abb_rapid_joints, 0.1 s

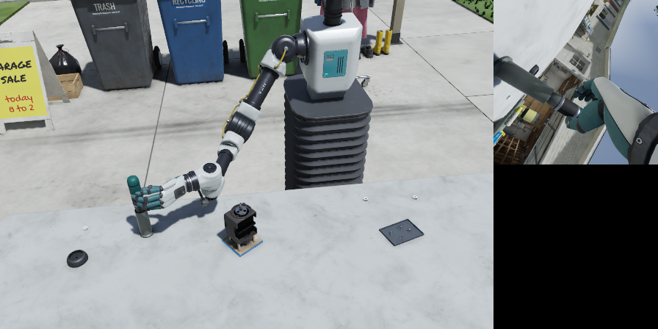R joints 29 35 54 -64 -48 9, 505 -706 925, -26 -97 0, 97 -26 0, 47, tips 16 20 124, 21 80 126, 4 83 125, -13 88 122, -28 90 109. Torso joints 288. Base. Camera 1550 -415 1750, -81 3 -58, 8 100 -6
MoveAbsJ [28.7,35.3,53.5,-64.3,-48.1,8.8], vmax, fine, tool0;
g_MoveTo 46.7;
Set_thumb [15.8,20.3,124.3];
Set_index [20.9,80.4,125.6];
Set_middle [3.9,83.5,125.1];
Set_ring [-12.7,88.1,121.6];
Set_little [-28.1,90.4,108.8];
Set_torso [287.8];
Set_base [0.0,0.0,0.0];

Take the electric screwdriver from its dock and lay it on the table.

MoveAbsJ [29.1,36.6,50.9,-65.1,-46.1,11.3], vmax, fine, tool0;
g_MoveTo 66.3;
Set_thumb [15.4,6.1,124.6];
Set_index [20.9,87.5,125.5];
Set_middle [3.8,87.6,125.0];
Set_ring [-12.7,87.9,121.6];
Set_little [-28.0,90.4,109.3];
